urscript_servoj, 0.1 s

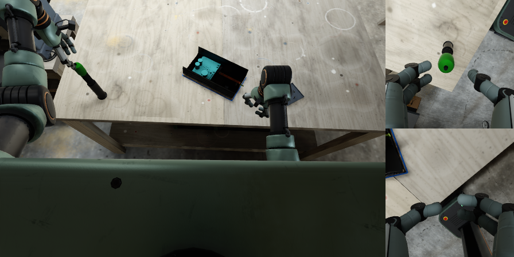R joints 7 1 94 -2 -98 130, 472 -254 127, 6 -5 -100, -64 -77 0, 21, tips 0 -20 130, 12 19 131, -12 18 130. L joints 44 25 58 18 -105 6, 599 459 276, 0 1 -100, -94 -34 0, 56, tips 0 37 146, 12 -36 146, -12 -36 147. Torso joints 855. Base. Camera 110 2 830, 36 0 -93, 1 -100 0
servoj([0.1270, 0.0174, 1.6396, -0.0264, -1.7070, 2.2636]) # right
rq_move(213) # right
set_thumb([0.000, -0.020, 0.130]) # right
set_index([0.012, 0.019, 0.131]) # right
set_middle([-0.012, 0.018, 0.130]) # right
servoj([0.7748, 0.4422, 1.0204, 0.3147, -1.8276, 0.1129]) # left
rq_move(142) # left
set_thumb([0.000, 0.037, 0.146]) # left
set_index([0.012, -0.036, 0.146]) # left
set_middle([-0.012, -0.036, 0.147]) # left
set_torso([0.855])
set_base([0.000, 0.000, 0.0000])

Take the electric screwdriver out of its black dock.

rq_move(212) # right
servoj([0.7839, 0.4333, 0.9323, 0.3027, -1.7503, 0.1399]) # left
set_base([0.000, 0.000, -0.0001])
